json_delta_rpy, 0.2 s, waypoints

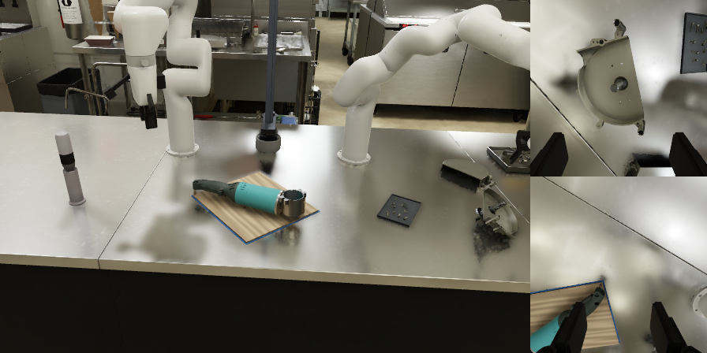R 399 -330 261, 0 0 -100, -87 -49 0, 60. L 464 727 184, -3 -37 -93, -49 -81 34, 89. Camera 1468 48 674, -88 -3 -48, -5 100 3

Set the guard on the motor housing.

{"right": {"position": {"x": 0.0, "y": -0.1, "z": 0.0}}, "left": {"position": {"x": 0.1, "y": 0.2, "z": -2.6}, "rotation": {"roll": -1.0, "pitch": 0.3, "yaw": 0.0}}}
